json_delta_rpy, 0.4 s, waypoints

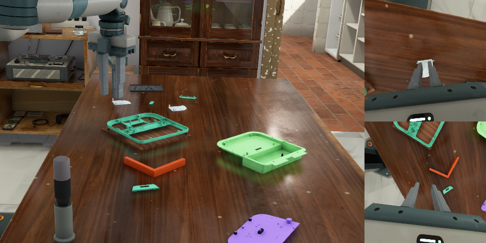R 454 -330 231, 0 0 -100, 87 -50 0, 40. L 407 292 38, 0 0 -100, -31 95 0, 18. Base. Camera 600 -1763 654, 4 94 -33, 100 -3 4

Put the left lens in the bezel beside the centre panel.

{"right": {"position": {"x": -0.2, "y": 0.0, "z": 0.1}}, "left": {"position": {"x": 0.7, "y": 1.0, "z": -15.4}, "rotation": {"roll": -0.2, "pitch": 0.1, "yaw": 0.0}}, "base": {"forward": -0.2, "left": 0.0, "turn_left": 0.0}}
